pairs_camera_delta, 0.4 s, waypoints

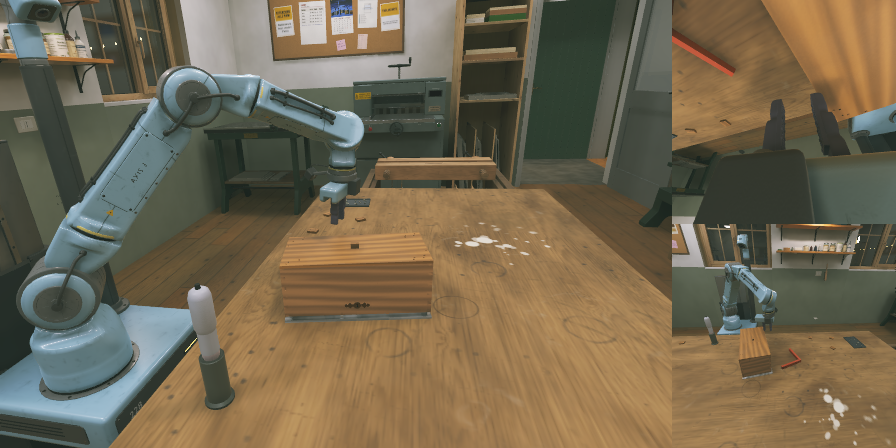R 9 -23 912, -4 92 39, -39 34 -86, 27. Base. Camera 479, -5 -93 -35

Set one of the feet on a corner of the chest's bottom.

position x=-24 y=-18 z=+92 rotation rx=+4.1 ry=+19.2 rz=+11.7 grip=+14 | base forward=+0 left=-1 turn_left=+0.0
